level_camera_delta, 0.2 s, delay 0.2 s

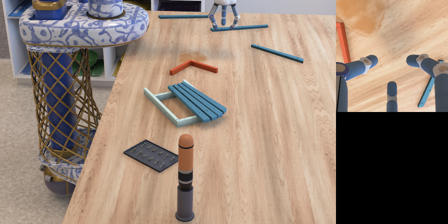R 220 767 2111, 0 100 0, 90 0 43, 54, tips 0 -35 147, 30 18 147, -31 18 147. Base. Camera 903, 0 48 88, 100 0 0

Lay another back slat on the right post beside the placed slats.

R531500594500526500501t500500500i500500500m499501499 B500500500
